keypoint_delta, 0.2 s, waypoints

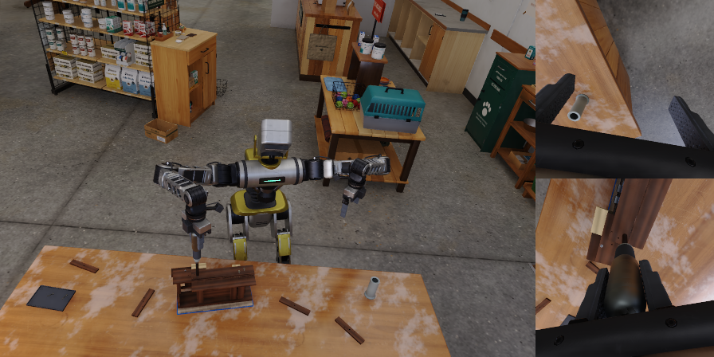R -176 1005 979, -1 100 -1, 67 0 -74, 34. L 432 1046 1274, 1 100 0, 61 -1 79, 110. Base. Camera 1346, 4 58 81, 100 -8 0

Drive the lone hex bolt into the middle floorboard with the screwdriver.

R499501498508500494494500509 L500500500 B500500500
